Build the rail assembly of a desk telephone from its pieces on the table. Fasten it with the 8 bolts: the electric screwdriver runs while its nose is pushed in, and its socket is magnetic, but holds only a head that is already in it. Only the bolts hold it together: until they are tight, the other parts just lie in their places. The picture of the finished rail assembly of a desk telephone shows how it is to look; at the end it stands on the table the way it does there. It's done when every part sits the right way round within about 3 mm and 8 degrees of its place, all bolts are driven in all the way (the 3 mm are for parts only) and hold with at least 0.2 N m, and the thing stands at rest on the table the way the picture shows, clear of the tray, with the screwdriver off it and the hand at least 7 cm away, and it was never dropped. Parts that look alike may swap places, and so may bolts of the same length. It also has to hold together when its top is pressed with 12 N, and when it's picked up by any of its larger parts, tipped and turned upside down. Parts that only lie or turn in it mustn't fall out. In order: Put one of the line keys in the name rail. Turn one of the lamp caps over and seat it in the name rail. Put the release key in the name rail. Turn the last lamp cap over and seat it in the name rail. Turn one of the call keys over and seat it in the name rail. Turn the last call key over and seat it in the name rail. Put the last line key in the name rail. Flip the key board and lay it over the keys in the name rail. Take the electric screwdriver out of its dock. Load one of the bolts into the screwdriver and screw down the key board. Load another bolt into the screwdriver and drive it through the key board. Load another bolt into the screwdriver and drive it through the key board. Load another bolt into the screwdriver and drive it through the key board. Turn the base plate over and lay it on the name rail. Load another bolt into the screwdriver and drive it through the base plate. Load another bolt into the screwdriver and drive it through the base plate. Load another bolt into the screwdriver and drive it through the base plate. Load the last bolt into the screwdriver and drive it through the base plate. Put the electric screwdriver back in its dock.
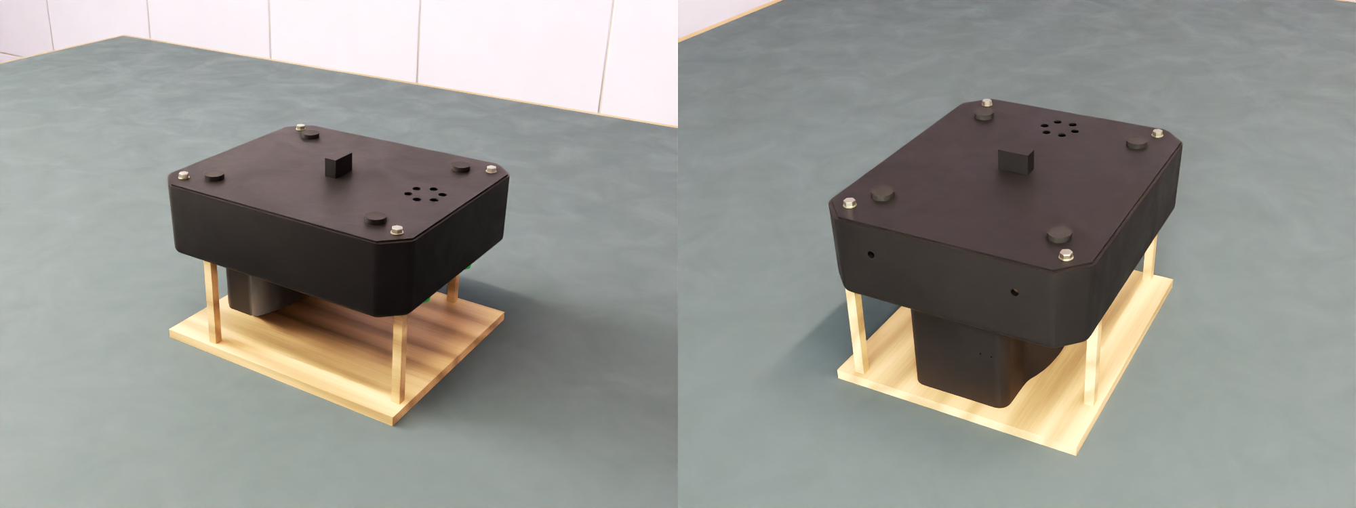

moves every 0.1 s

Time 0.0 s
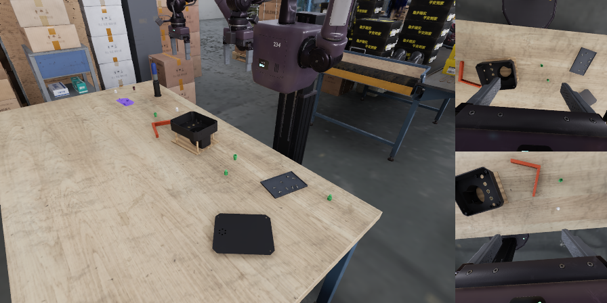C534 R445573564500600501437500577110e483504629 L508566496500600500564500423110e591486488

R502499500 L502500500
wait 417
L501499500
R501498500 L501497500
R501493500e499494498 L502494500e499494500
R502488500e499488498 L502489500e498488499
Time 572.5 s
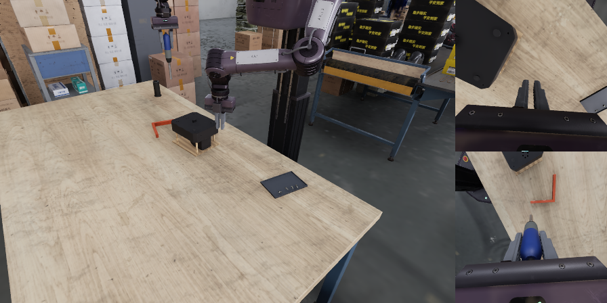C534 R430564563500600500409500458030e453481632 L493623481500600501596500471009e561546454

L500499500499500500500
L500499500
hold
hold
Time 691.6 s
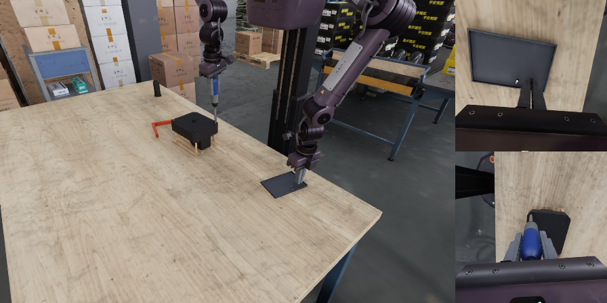C534 R487592499501599513442512419030e455479542 L566651433498600501585501553003e598513430

R499501500501500500500 L479481523508497508500
R499500502499500500500 L472483531510496511500
R499500503 L467487537512495513500
R500501505497500501500 L467489538514495514500
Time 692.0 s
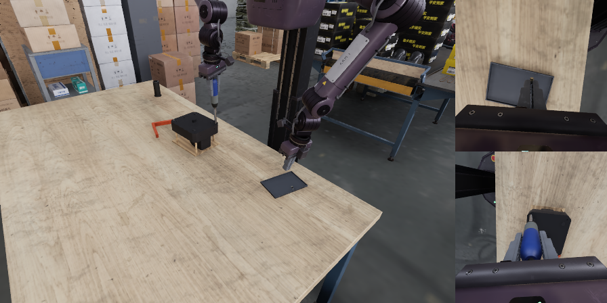C534 R486593499502599514442512419030e455479542 L554644446482597515581506558003e602510431

R500500508494500501500 L466489537514496514500
R500499509493500501500 L465488537515495514500
R501499509493500502500 L465487539515495513500
R501500509494500502500 L467486539515496513500
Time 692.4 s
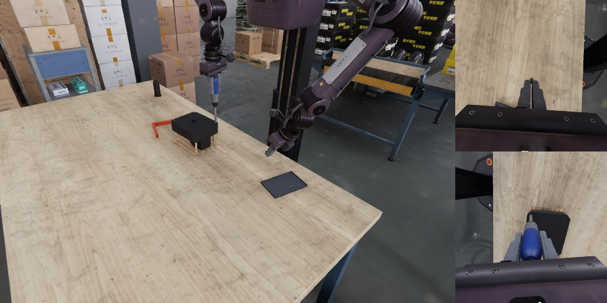C534 R487592503500600505442504419030e451478548 L539639462461586534575508566003e602514432

R500500508495500501500 L468486538515496513500
R500501505497500501500 L467485538515496513500
R500503503 L465484540516496513500e487518504
R500504502 L466485540517496512500
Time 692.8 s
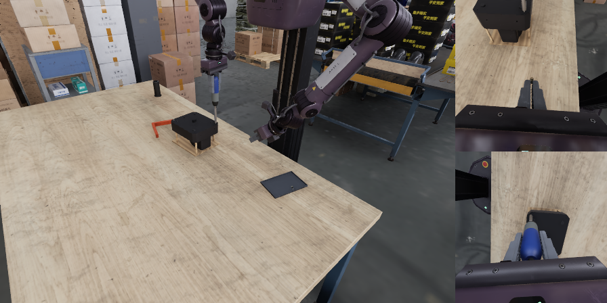C534 R487593504500600500442500418030e450478551 L523633479444566549569506572003e599521433

R499505502 L469486538516497512500
R499505502 L475488531513497510500
L481491523510498508500
R500505502 L488495515507499505500
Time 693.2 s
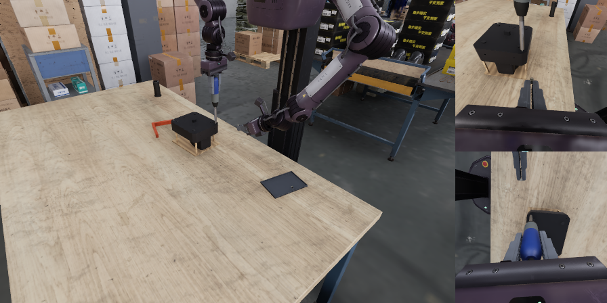C534 R487593504500600500442500418030e450479551 L512628493433545558566501575003e595530437

R499505501 L493497509504499503500
R499506501 L497498504
hold
L499500501
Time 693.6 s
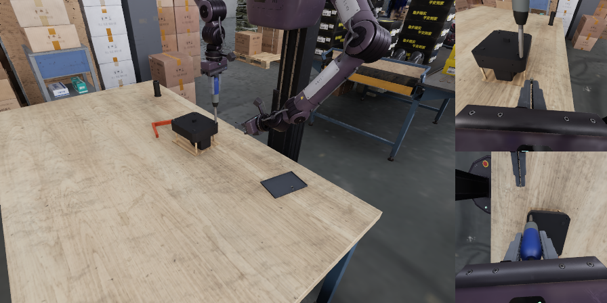C534 R487594504500600500442500418030e450479550 L510627495431541559565500576003e594532438

hold
hold
hold
hold
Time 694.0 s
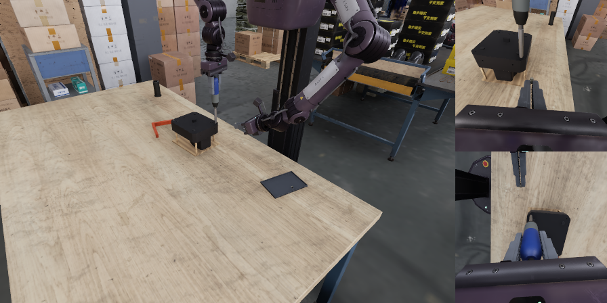C534 R487594504500600500442500418030e450479550 L510628495431541559565500576003e594532438

hold
hold
hold
hold
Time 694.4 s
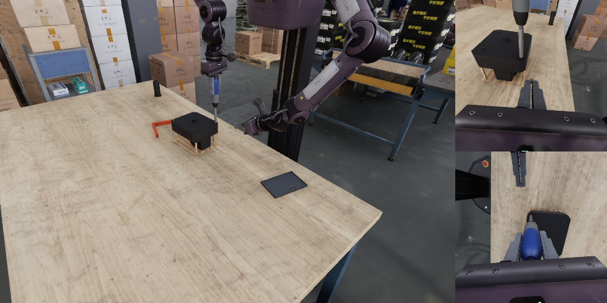C534 R487594504500600500442500418030e450479550 L510628495431541559565500576003e594532438

hold
hold
hold
hold
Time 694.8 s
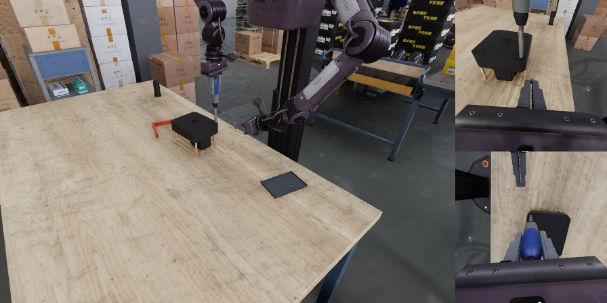C534 R487594504500600500442500418030e450479550 L510628495431541559565500576003e594532438

hold
hold
hold
hold
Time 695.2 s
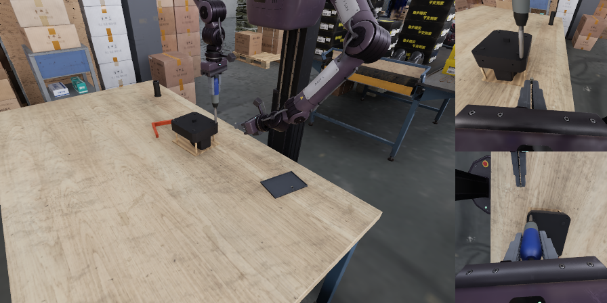C534 R487594504500600500442500418030e450479550 L510628495431541559565500576003e594532438

hold
hold
hold
hold
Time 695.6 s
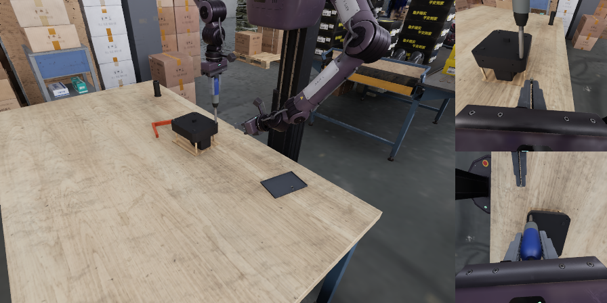C534 R487594504500600500443500418030e450479550 L510628495431541559565500576003e594532438

hold
hold
hold
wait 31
R500501501
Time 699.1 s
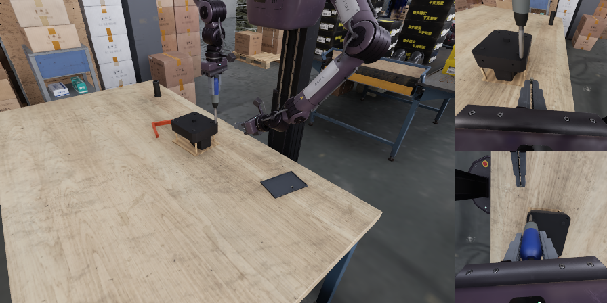C534 R487594504500600500442500418030e450479550 L510628495431541559565500576003e594532438

R500499501
R501497502498500501500
R503497504497500503500
R506499506495500505500
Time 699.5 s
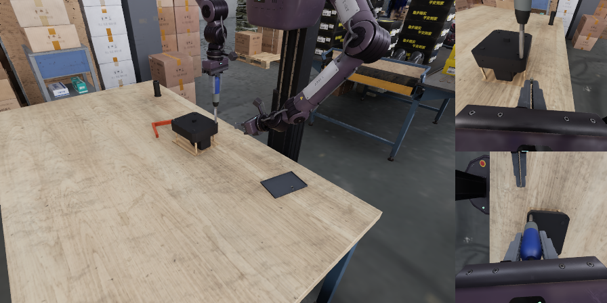C534 R488593505497600497442496418030e450479550 L509628495431541559565500576003e594532438

R509498509494500508500
R511499510493500509500e508498487
R512500511493500510500
R512501511493500509500
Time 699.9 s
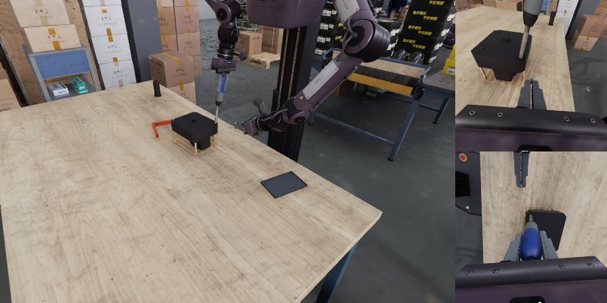C534 R493594509483597485444478420030e453478545 L510628495431541559565500576003e593531439

R511501511494500509500
R510501511494500508500
R510501510495500507500
R508499508497500505500
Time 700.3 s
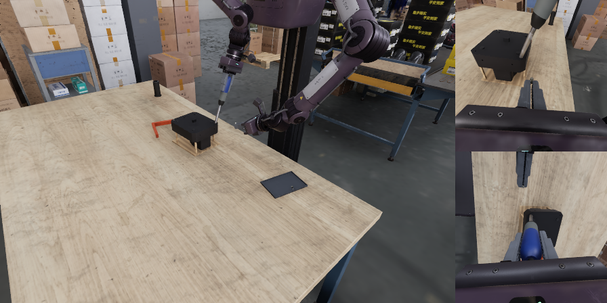C534 R497595513472593477447465422030e459482537 L510628495431541559565500576003e593531439

R505497505498500503500
R501493502499500500500
R498488500502500497500
R494483497505500494500e485480522
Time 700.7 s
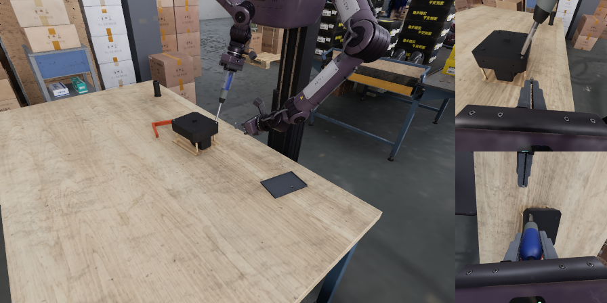C534 R497591513474594479446468422030e459481537 L510628495431541559565500576003e593531439

R490477494508500490500
R496475488508500489500
R510477482506500491500
R522481477506500493500
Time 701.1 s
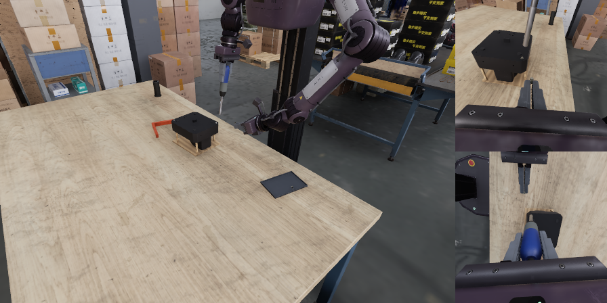C534 R498582506488599490443485419030e454473546 L509628495431542559565500576003e594532438

R529484473507500493500e515498481
R528489475506500493500
R521496481504500494500
R513502490502500496500
